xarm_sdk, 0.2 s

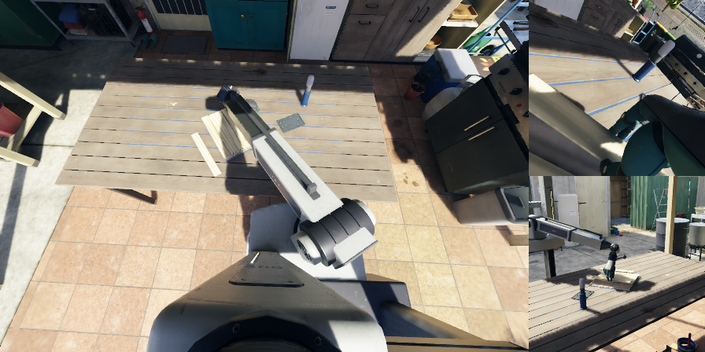R 710 278 63, 0 0 -100, 45 -89 0, 32, tips 14 21 122, 24 65 123, 6 70 122, -8 29 63, -17 31 56. Base. Camera 10 174 884, 36 1 -93, 3 -100 0
arm.set_servo_cartesian([710.0, 277.6, 62.9, -179.9, -0.3, 27.0])
arm.set_gripper_position(289)
arm.move_thumb(14.2, 20.8, 122.0)
arm.move_index(23.7, 65.1, 123.2)
arm.move_middle(6.1, 69.7, 122.5)
arm.move_ring(-7.7, 29.1, 63.4)
arm.move_little(-16.6, 31.1, 56.3)
base.move(0.0, 0.0, 0.0)

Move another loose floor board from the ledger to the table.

arm.set_servo_cartesian([709.5, 278.1, 67.1, -180.0, -0.3, 27.0])
arm.set_gripper_position(152)
arm.move_thumb(16.2, 34.7, 119.0)
arm.move_index(22.2, 56.6, 121.2)
arm.move_middle(5.6, 65.9, 121.4)
arm.move_ring(-7.8, 29.3, 62.5)
arm.move_little(-16.2, 31.2, 56.7)
base.move(0.0, 0.1, 0.0)
